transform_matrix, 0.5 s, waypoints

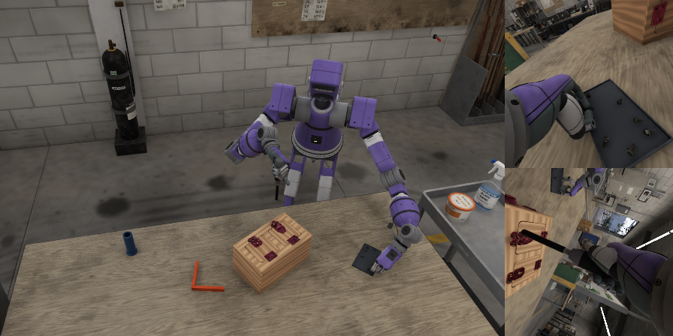R 575 -122 377, 93 -16 -33, 14 99 -6, 0, tips 65 96 78, 21 30 73, 5 27 62, -11 24 59. L 576 352 -2, -11 -24 -96, -90 44 -1, 0, tips 18 -37 106, 18 -58 107, 6 -43 71, -10 -40 64. Base. Camera 1686 42 1386, -75 -17 -64, -25 97 3
right matrix: -0.337 0.144 0.930 0.575 -0.011 0.988 -0.156 -0.122 -0.941 -0.063 -0.332 0.377; gripper: 0.000; thumb: 0.065 0.096 0.078; index: 0.021 0.030 0.073; middle: 0.005 0.027 0.062; ring: -0.011 0.024 0.059
left matrix: -0.423 -0.899 -0.112 0.576 -0.865 0.437 -0.244 0.352 0.269 -0.007 -0.963 -0.002; gripper: 0.000; thumb: 0.018 -0.037 0.106; index: 0.018 -0.058 0.107; middle: 0.006 -0.043 0.071; ring: -0.010 -0.040 0.064
base: 0.000 0.000 0.000

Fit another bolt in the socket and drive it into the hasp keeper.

right matrix: -0.342 0.143 0.929 0.574 -0.010 0.988 -0.156 -0.122 -0.940 -0.063 -0.336 0.377; thumb: 0.065 0.095 0.080; index: 0.021 0.029 0.069; middle: 0.005 0.030 0.060; ring: -0.011 0.026 0.054
left matrix: -0.423 -0.899 -0.113 0.575 -0.865 0.438 -0.245 0.352 0.269 -0.006 -0.963 -0.003; thumb: 0.018 -0.041 0.104; index: 0.019 -0.053 0.105; middle: 0.007 -0.043 0.068; ring: -0.010 -0.041 0.060
